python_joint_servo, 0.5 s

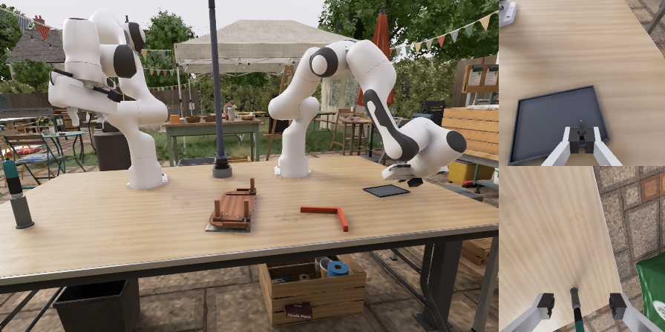R joints 20 -25 -22 147 -13 45 -64, 504 -380 328, 22 0 -98, 92 -34 20, 62. L joints -10 42 -24 108 -11 75 -31, 418 685 58, -76 2 -65, 5 100 -2, 6. Camera 1301 -38 380, -96 13 -25, 14 99 -3
right.servo_j([0.345, -0.444, -0.386, 2.570, -0.220, 0.778, -1.111])
right.gripper.move(0.062)
left.servo_j([-0.172, 0.730, -0.422, 1.885, -0.194, 1.312, -0.539])
left.gripper.move(0.006)

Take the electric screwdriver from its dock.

right.servo_j([0.123, -0.624, -0.429, 2.680, -0.233, 0.671, -0.877])
left.servo_j([-0.133, 0.693, -0.301, 1.758, -0.201, 1.434, -0.761])
left.gripper.move(0.000)
